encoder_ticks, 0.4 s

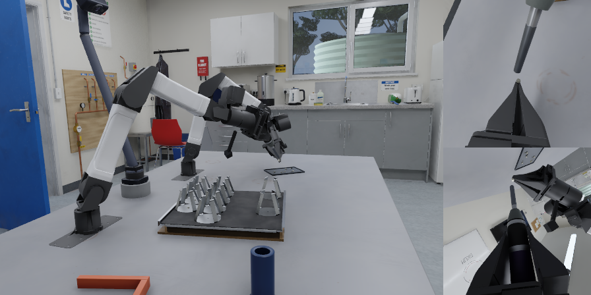R joints 51 26 91 -12 84 14, 415 188 184, 52 81 -26, -77 58 26, 33. L joints -21 16 111 37 51 76, 448 302 83, 42 -50 -75, -90 -15 -41, 1. Camera 672 -941 344, -34 93 -16, 94 34 -3
2633,2339,3084,1914,3008,2206,33,1805,2226,3316,2470,2633,2915,1

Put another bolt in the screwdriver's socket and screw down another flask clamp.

2633,2339,3084,1914,3008,2206,23,1810,2225,3310,2470,2633,2921,0
